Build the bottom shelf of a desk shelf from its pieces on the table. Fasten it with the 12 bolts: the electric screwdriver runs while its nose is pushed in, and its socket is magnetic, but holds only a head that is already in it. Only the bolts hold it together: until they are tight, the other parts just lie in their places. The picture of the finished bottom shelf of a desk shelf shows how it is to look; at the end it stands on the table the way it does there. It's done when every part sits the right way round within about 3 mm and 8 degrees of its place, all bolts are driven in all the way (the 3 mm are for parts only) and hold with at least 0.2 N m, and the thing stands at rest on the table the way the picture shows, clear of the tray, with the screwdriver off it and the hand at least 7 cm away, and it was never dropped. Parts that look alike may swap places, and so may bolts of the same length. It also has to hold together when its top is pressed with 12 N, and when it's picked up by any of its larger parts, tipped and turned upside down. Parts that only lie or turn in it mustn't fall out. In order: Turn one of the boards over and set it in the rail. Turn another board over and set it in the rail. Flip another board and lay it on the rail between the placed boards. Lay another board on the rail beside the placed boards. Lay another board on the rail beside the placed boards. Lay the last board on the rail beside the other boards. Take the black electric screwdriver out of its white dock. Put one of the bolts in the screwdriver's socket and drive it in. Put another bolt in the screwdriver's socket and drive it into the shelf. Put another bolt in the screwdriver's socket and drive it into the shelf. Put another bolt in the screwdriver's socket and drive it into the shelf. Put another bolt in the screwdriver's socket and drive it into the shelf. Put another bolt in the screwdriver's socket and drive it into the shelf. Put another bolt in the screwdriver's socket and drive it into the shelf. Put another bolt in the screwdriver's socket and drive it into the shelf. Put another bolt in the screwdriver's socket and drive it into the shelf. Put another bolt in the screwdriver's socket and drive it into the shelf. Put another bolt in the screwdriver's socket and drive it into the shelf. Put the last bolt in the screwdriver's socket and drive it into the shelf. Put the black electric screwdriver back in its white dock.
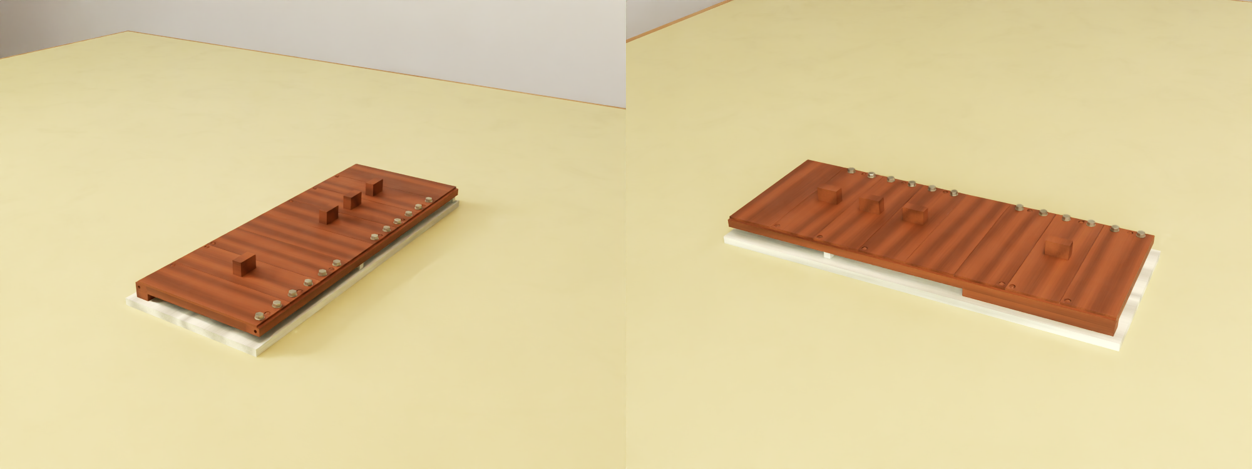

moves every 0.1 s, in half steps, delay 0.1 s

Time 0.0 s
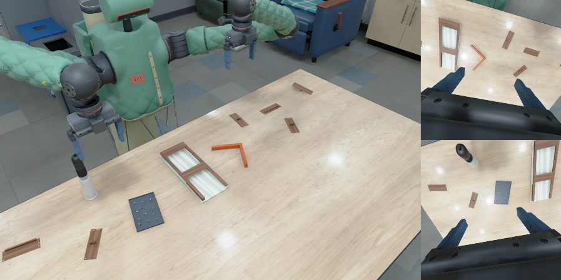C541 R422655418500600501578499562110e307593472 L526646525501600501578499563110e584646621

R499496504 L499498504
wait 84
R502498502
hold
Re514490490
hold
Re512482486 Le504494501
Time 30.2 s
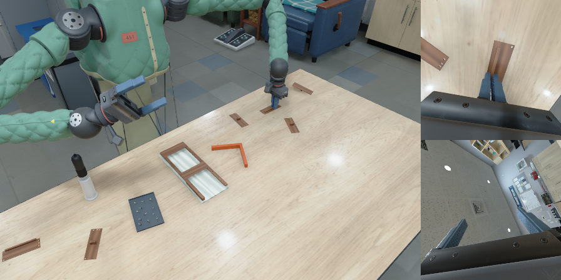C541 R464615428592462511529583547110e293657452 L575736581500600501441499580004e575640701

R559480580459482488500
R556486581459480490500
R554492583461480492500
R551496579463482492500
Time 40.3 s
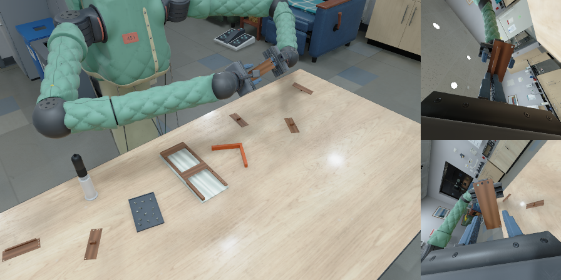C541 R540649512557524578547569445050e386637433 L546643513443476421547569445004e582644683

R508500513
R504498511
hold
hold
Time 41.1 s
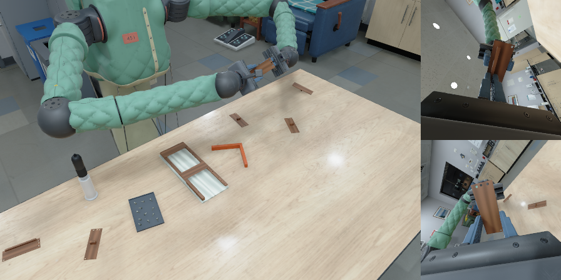C541 R542650514557524579547569445038e389638434 L546643513443476421547569445004e582644682

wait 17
L498496500500500500516
hold
hold
L496496501
hold
hold
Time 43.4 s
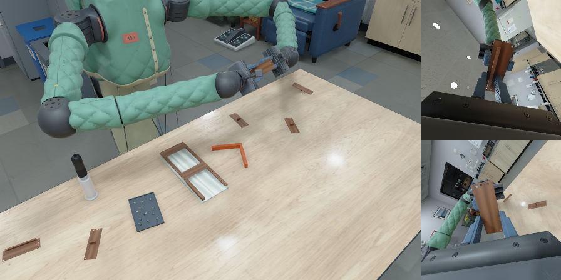C541 R542650514557524579547569445038e389638434 L546643513443476421547569445020e582644682

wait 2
R496496499 L498498502
R488494488 L506500513
R476490472 L518506529
R460494455496500501500e467496493 L523514536494496485500
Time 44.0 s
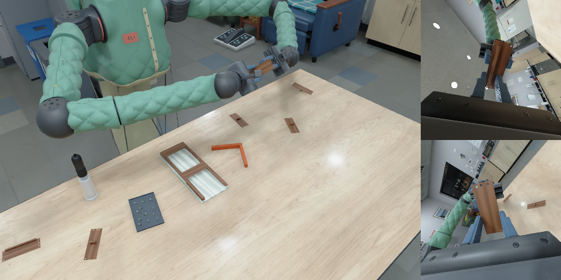C541 R541650513557524579547569445038e388638434 L547643514444476421547569445020e582644684

R448506443490498502500 L521522532489492466500
R439530436479496507500 L517524521483492451500
R433556435466492513500e461446492 L509524507480492444500
R433568437457490518500 L506522501479492440500
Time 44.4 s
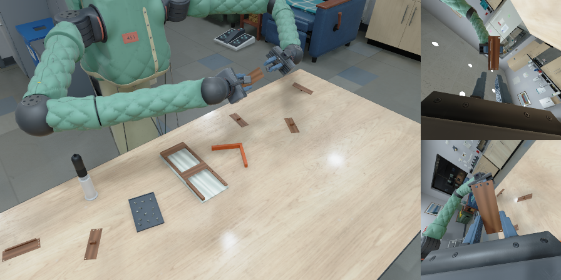C541 R531653502556532577546566440038e377634432 L552648521442482420563552443020e579642690

R434578443453488519500 L504518501479492440500
R432584445452486521500 L502518498479494438500
R432584445452486521500 L499516496479498440500
R432584441454484521500e503448505 L497516495479500440500
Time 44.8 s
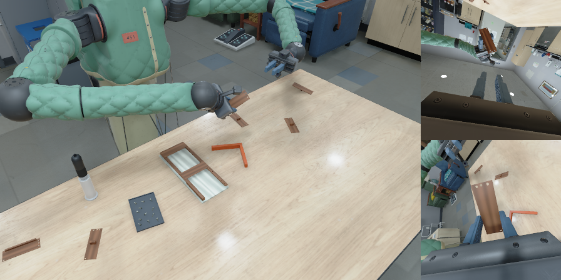C541 R515671488541565564544547424038e369620431 L554654520442496419581504441020e579641691

R430584441454482523500 L497518495479500438500e507496483
R432582443456482524500 L499516496479502438500
R434578445456482524500 L499514496479506440500
R432584445458480526500 L497518493481508440500
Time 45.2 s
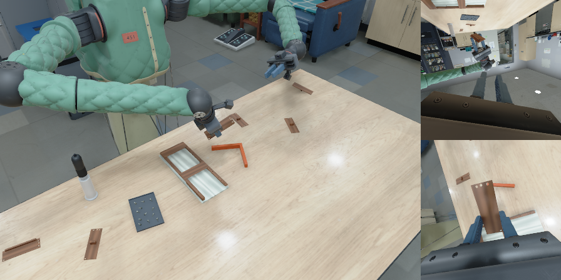C541 R501690475522588543548529417038e368608432 L554658519442509419571458444020e580640690

R435582448459480528500 L497514493481510440500
R441584452462480526500 L495514493479512440500
R451582460466482525500e557494509 L495514493481514442500
R462576470475486518500 L495514491481516440500
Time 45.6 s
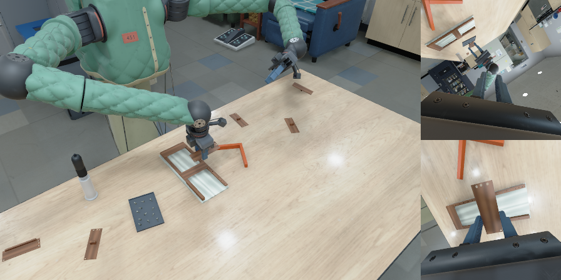C541 R489706465502598521555516418038e373604433 L554661518442521421545428448020e581640688

R475566480484492512500 L497514491481516442500
R483560489493496507500e538526502 L495512493481520442500e510496473
R492554497 L495512493481522442500
R496540499 L495514493482524443500
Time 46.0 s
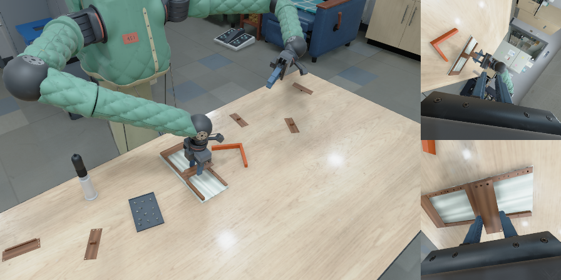C541 R483723460490599507559512420038e380605433 L554665516444535425497409459020e582639684

R498528502 L495514493482526443500
R498514502 L495512493482528443500
L497514493484528447500
R498498502 L497514493484530447500
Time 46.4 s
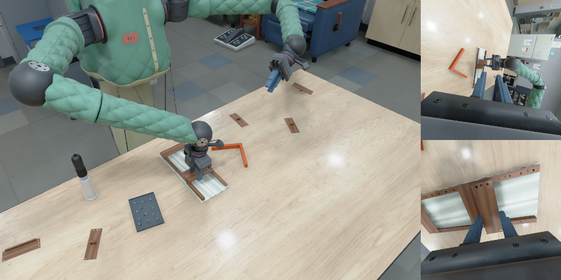C541 R483729460490599507559512420038e382609433 L553669514448548430452415477020e583639680

L497514491484532447500
L495512491486534449500
L495512493486536449500
L495512493486538449500e510500463
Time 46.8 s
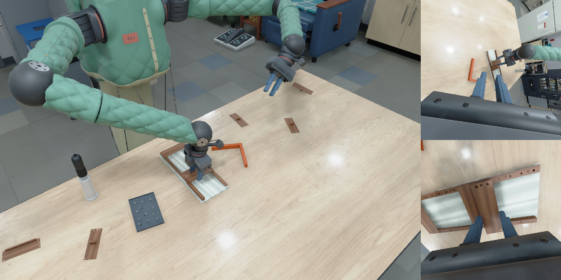C541 R483729460490599507559512420038e382609433 L553672512452559436421439502020e584639675

L497512493488540450500
L497512493489540454500
L497512493489542454500
L497514493491544454500
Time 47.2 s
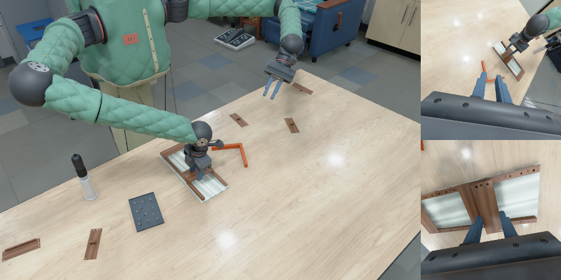C541 R483729460490599507559512420038e382609433 L553676511457570443410472534020e586639670

L497512493491544456500
L495512493491548456500
L497512495492548458500e507498457
L499512496494548461500
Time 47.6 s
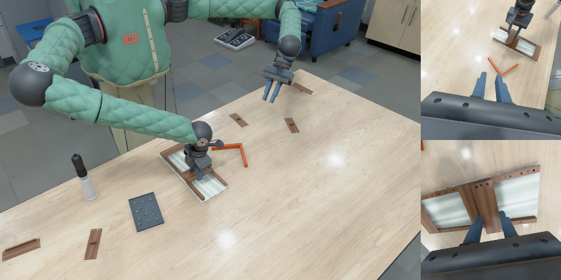C541 R483729460490599507559512420038e382609433 L552679509463579451423504564020e587640663

L497510493496550461500
L497510493496552463500
L497510493495552465500
L497512493497554465500
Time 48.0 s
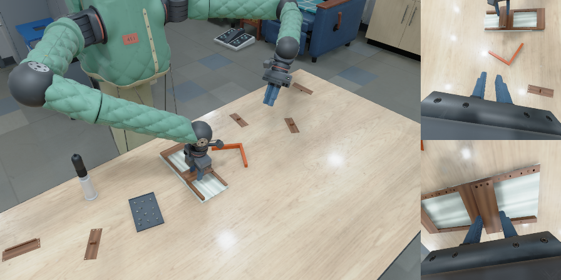C541 R483729460490599507559512420038e382609433 L553682508470587460457525587020e588639657

L497510493499554465500
L497510493499554467500e503494452
L497510495501556470500
L497510495502558472500
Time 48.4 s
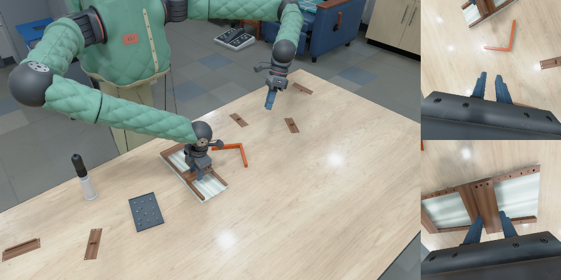C541 R483729460490599507559512420038e382609433 L553686507478593469502532595020e589638649

L497512493502560472500
L499510494504558474500
L497510495506558477500
L497510495506560477500e500494449
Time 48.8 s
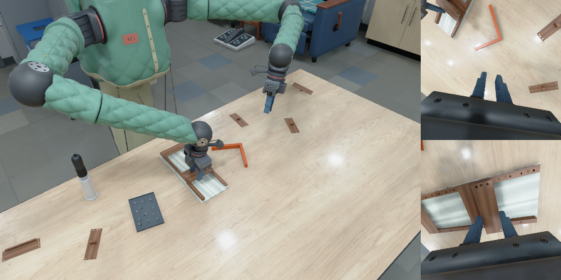C541 R483729460490599507559512420038e382609433 L553689506485597480548525584020e589637642

Re514506500 L497510493507560479500
L497510493509560481500e498496449
L495510493509560483500
L495520493513562484500
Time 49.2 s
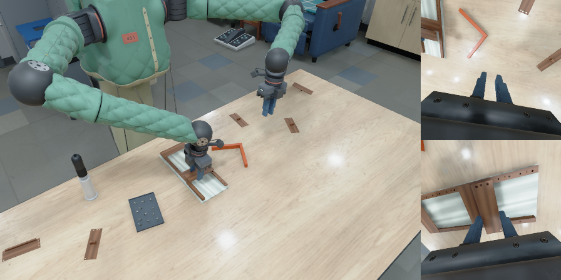C541 R483729460490599507559512420038e382608433 L553692504493599490583511554020e589634633

L498512488512560486500
L496518487510544489500
L494518487505528495500
L495508491502514498500
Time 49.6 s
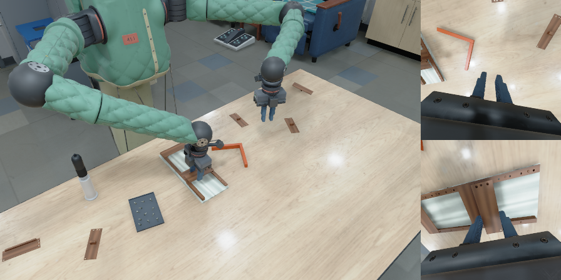C541 R483729460490599507559512420038e382609433 L553696502499600498598501522020e588635625

L496500497
hold
hold
hold
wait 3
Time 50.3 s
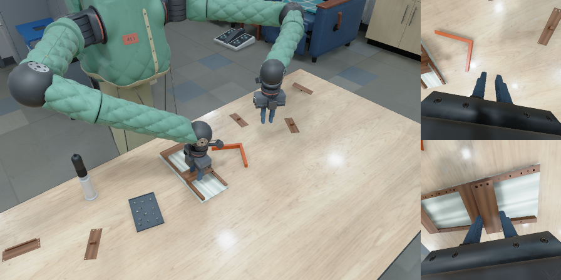C541 R483729460490599507559512420038e382609433 L553697501500600499599500516020e588635623

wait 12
R498500502
R500506500498500500500
R502510500
R500510500
R498508500
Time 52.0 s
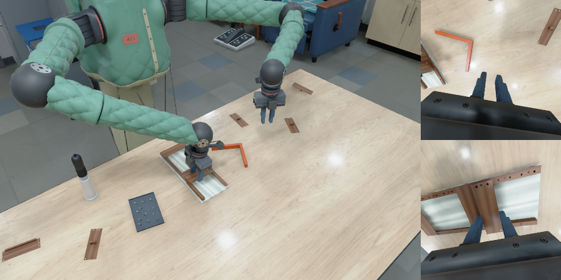C541 R484731460490599507559511420038e383610433 L553697501500600499599500516020e588635623

hold
R500498502
hold
R500498502
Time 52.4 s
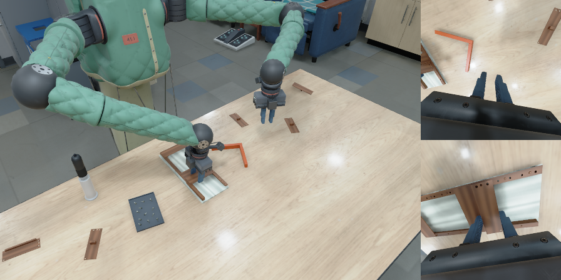C541 R484732460490599507559511420038e383611433 L553697501500600499599500516020e588635623

R500498502501502496500
R500500502503500494500
R498500500503500494500
R498500500503500496500
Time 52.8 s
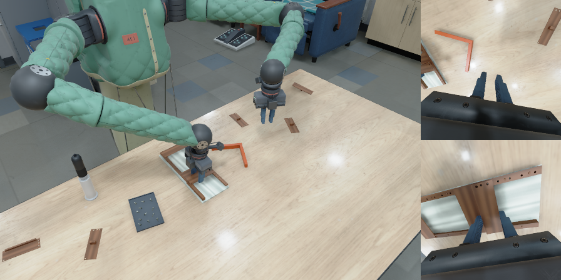C541 R484732460492599508559511420038e382611433 L553697501500600499599500516020e588635623

R498500502502500498500
R498502502
hold
hold
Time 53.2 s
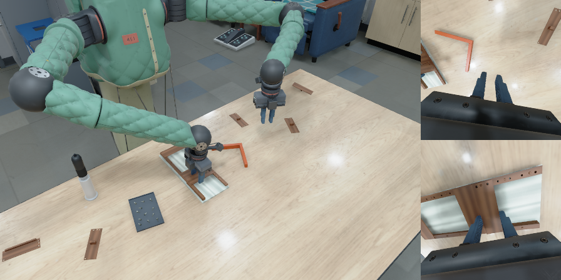C541 R484733460493599509559511420038e381613433 L553697501500600499599500516020e588635623

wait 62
R498498502500500500515
R498498502500500500507
hold
hold
hold
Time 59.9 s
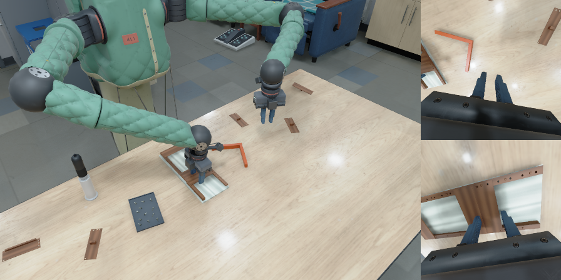C541 R484733460493599509559511420045e381613433 L553697501500600499599500516020e588635623

R498498500
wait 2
R496492499
R496476499e504492501
R488460496
R466452485
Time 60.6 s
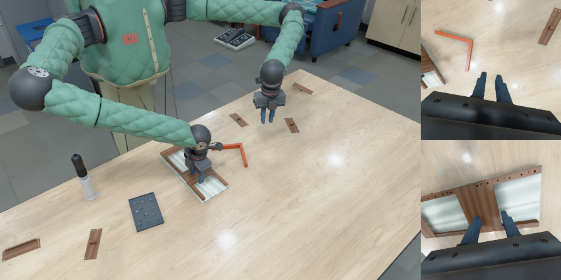C541 R484731460493599509559512420045e381611433 L553697501500600500599500516020e588635623

R439458472500500500473
R419470461498502500500e422490494
R410484456
R404492455498504500500e394534494
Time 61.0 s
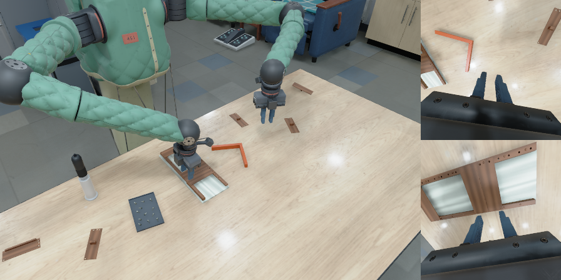C541 R473723455494599508559511420026e367606432 L552697501500600499599500516020e588635623

R404496455498504498500
R402498453498504500500
R406496455498504500500
R406498455498504500500e399538513
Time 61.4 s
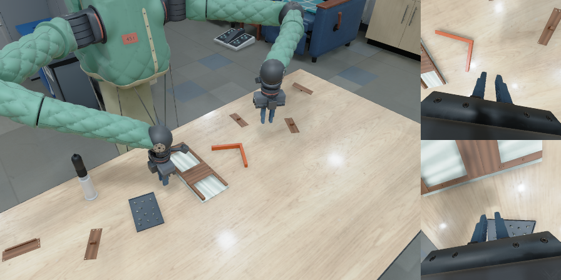C541 R452722445495600507557509418018e342610432 L552697501500600500599500516020e588635623

R406498455498504500500
R404500455498504500500
R406498455496504499500
R408498455496504499500
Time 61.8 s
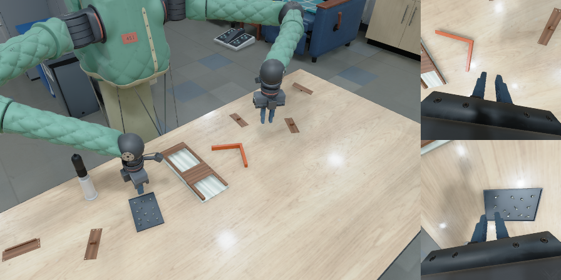C541 R434722436496600506554508416018e318616437 L552697501500600500599500516020e588634623

R410496456498504500500e429510530
R410498456498504500500e424524533 Le498504488
R406498455498504500500
R404496455496504499500
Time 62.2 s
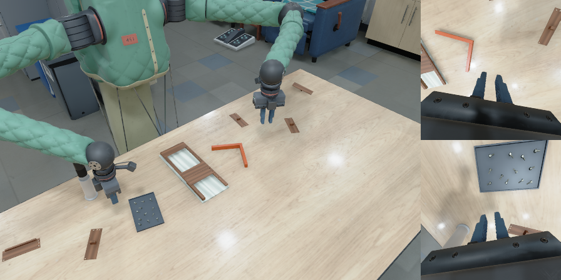C541 R414722426497600505552505415018e297620446 L552697501500600500599500516020e588635622

R404498455496506499500 L499502504
R406496453
R410496456498504500500
R408496455496504497500
